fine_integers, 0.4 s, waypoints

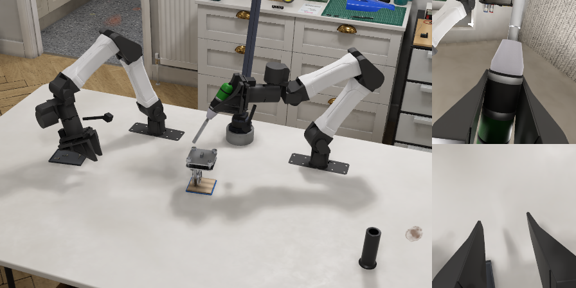R 367 -370 67, 14 37 -92, 95 21 23, 51. L 256 -6 260, 53 -84 9, 85 53 1, 36. Camera 1810 527 1150, -80 -27 -53, -33 94 2
36671,-36975,6724,-18130,-23518,-5769,5074,25588,-606,26015,7449,13361,-8067,3557

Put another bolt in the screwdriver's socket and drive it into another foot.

36263,-45852,4936,-19263,-24328,-2783,4476,25587,-608,26021,7440,13349,-8068,2557
